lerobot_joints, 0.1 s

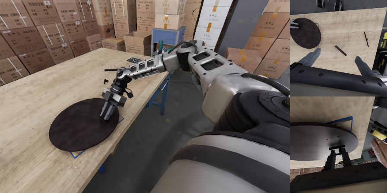R joints 89 51 -115 81 -36 55 88, 478 -183 50, -6 70 -71, -100 -8 0, 20. L joints 128 28 -100 59 -65 114 -146, 492 216 416, 1 0 -100, 0 100 0, 110. Torso joints 337. Base. Head -46 40. Camera 99 -61 460, 53 -55 -64, -72 -70 0
{"right_j1.pos": 89.1, "right_j2.pos": 50.6, "right_j3.pos": -114.5, "right_j4.pos": 81.0, "right_j5.pos": -35.8, "right_j6.pos": 55.4, "right_j7.pos": 88.4, "right_grip.pos": 18, "left_j1.pos": 128.5, "left_j2.pos": 27.8, "left_j3.pos": -100.0, "left_j4.pos": 58.8, "left_j5.pos": -64.6, "left_j6.pos": 114.2, "left_j7.pos": -146.3, "left_grip.pos": 100, "t1.pos": 336.8, "forward.pos": 0.0, "left.pos": 0.0, "turn_left.pos": 0.0, "pan.pos": -45.9, "tilt.pos": 39.9}

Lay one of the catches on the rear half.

{"right_j1.pos": 88.5, "right_j2.pos": 50.3, "right_j3.pos": -114.4, "right_j4.pos": 80.7, "right_j5.pos": -35.7, "right_j6.pos": 55.1, "right_j7.pos": 88.1, "right_grip.pos": 10, "left_j1.pos": 128.5, "left_j2.pos": 27.8, "left_j3.pos": -100.0, "left_j4.pos": 58.8, "left_j5.pos": -64.5, "left_j6.pos": 114.2, "left_j7.pos": -146.3, "left_grip.pos": 100, "t1.pos": 336.9, "forward.pos": 0.0, "left.pos": 0.0, "turn_left.pos": 0.0, "pan.pos": -45.8, "tilt.pos": 39.9}
